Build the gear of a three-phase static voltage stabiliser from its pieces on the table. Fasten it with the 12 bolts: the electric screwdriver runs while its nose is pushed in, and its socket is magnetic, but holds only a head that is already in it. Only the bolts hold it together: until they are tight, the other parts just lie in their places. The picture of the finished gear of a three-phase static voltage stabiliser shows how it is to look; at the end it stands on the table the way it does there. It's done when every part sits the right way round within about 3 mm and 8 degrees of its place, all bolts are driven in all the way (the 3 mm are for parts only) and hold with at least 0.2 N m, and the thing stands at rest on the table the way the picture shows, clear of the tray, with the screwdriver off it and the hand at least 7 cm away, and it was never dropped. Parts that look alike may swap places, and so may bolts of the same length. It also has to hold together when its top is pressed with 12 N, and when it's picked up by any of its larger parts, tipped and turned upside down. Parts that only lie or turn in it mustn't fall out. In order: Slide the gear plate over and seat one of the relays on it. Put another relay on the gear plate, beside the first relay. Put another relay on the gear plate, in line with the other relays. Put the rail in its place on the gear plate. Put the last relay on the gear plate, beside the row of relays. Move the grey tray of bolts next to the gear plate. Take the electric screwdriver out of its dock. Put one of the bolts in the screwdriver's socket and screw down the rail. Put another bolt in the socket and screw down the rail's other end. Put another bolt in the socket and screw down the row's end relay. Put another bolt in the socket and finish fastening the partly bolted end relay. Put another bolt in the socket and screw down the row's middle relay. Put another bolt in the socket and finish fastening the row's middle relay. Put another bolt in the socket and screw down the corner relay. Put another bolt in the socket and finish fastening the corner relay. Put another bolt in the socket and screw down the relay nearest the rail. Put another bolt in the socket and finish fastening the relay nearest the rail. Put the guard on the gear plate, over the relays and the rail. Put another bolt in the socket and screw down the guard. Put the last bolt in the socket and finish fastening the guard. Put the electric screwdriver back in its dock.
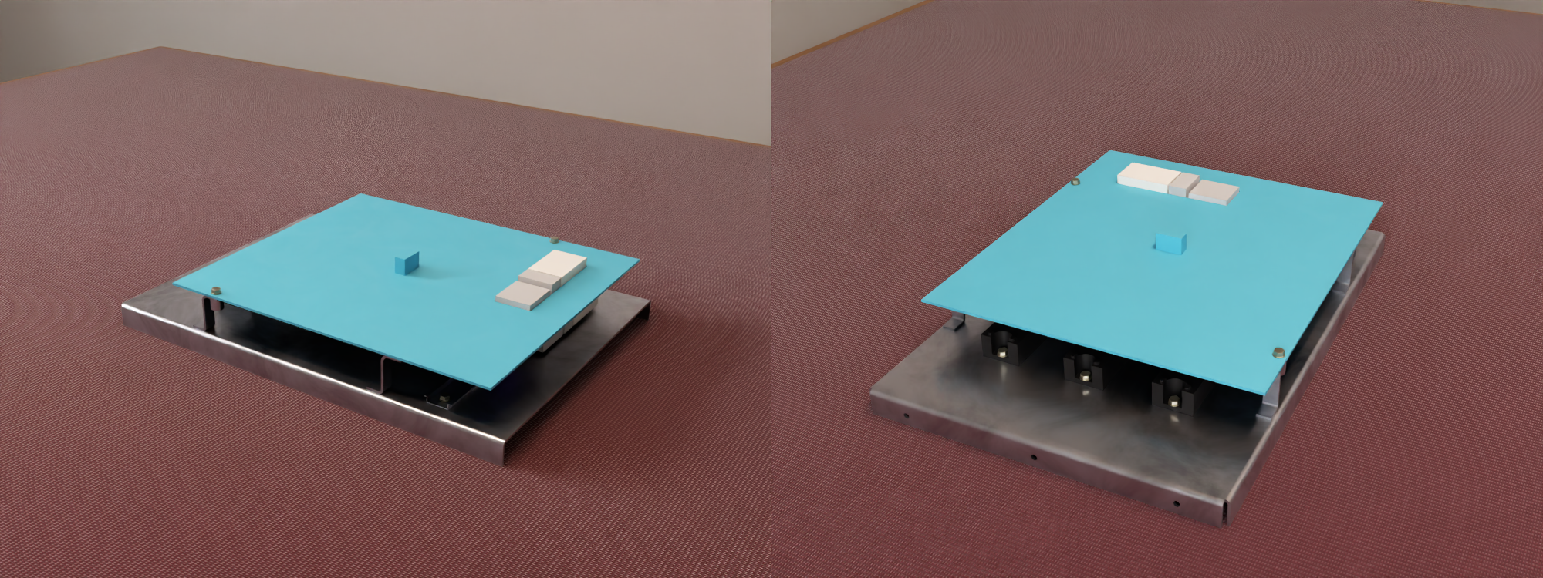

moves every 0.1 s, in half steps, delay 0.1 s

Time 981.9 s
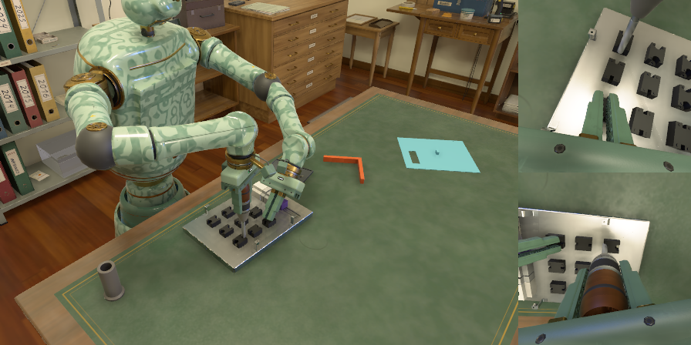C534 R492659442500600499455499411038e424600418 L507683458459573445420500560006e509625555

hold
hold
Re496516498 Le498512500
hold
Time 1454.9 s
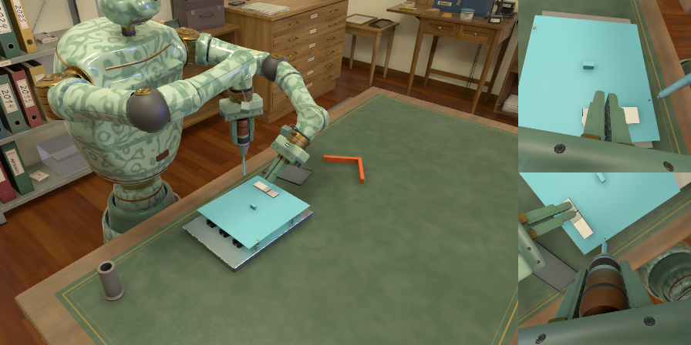C534 R490645497501600499409501459038e443593442 L507670480440571464449500586004e514614565

R500504502 L488538473
L489538489
L490528495500500498500
L492514497
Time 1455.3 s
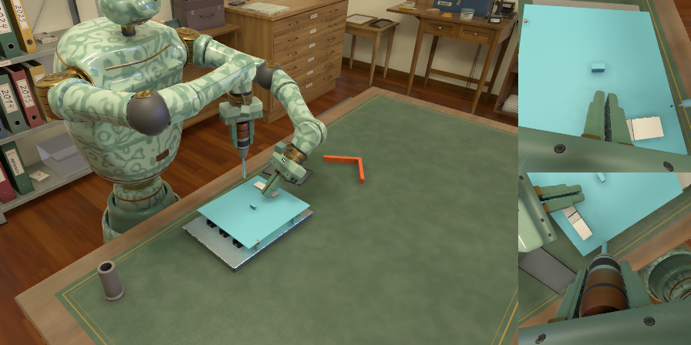C534 R490646497501600499409501460038e443593442 L505677476441574468452500588004e510617558

hold
hold
hold
hold
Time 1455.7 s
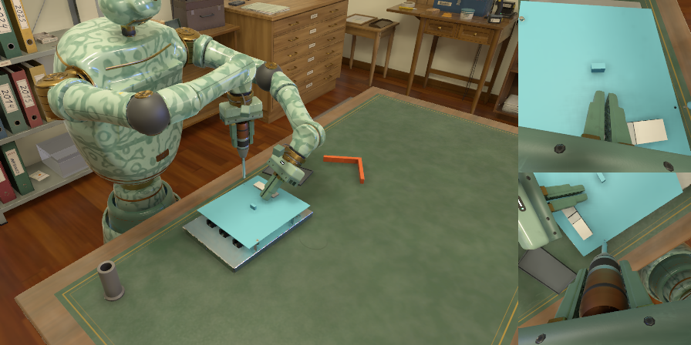C534 R490645497501600499408501460038e443593442 L505678476441574468452500588004e510618558

hold
L500500502
L500504502
L498506500
L498506500
L498504500
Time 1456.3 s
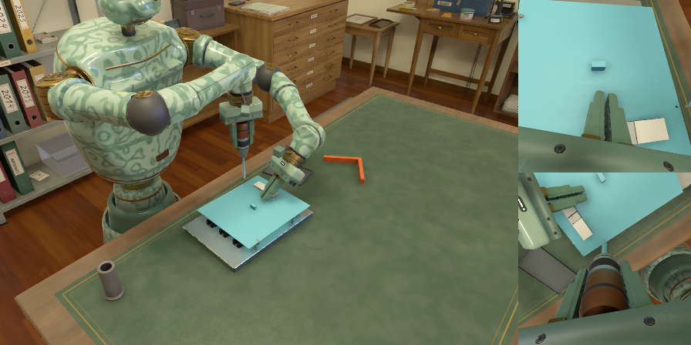C534 R490645497501600499408501460038e443593442 L505679476441574468452500588004e510618558

L498506500
hold
hold
hold
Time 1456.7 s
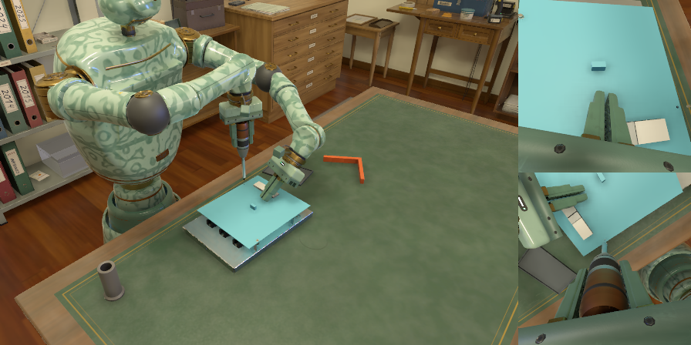C534 R490645497501600499408501460038e443593442 L505679476441574468452500588004e510618558

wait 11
R498500500
R498502498
R498504498
R500506498
